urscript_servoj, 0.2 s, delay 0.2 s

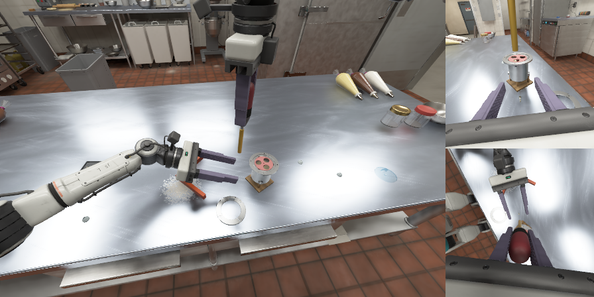R joints 120 13 -103 74 -61 93 -10, 490 -49 270, 0 0 -100, 93 -38 0, 36. L joints 50 35 -67 83 -51 48 -75, 487 -31 66, 0 -95 -32, -100 -3 8, 70. Torso joints 286. Base. Head 0 45. Camera 151 0 497, 71 0 -71, 0 -100 0
servoj([2.0988, 0.2338, -1.7947, 1.2936, -1.0593, 1.6279, -0.1684]) # right
rq_move(184) # right
servoj([0.8798, 0.6143, -1.1695, 1.4571, -0.8923, 0.8311, -1.3118]) # left
rq_move(116) # left
set_torso([0.286])
set_base([0.000, 0.000, 0.0000])
set_head([-0.0011, 0.7861])

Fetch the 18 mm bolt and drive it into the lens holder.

servoj([2.1215, 0.4039, -1.8192, 1.3998, -1.0732, 1.6462, -0.2343]) # right
rq_move(204) # right
servoj([1.2402, 0.6262, -1.5142, 1.5971, -1.1195, 0.7412, -0.5187]) # left
rq_move(255) # left
set_torso([0.288])
set_head([0.0005, 0.7861])
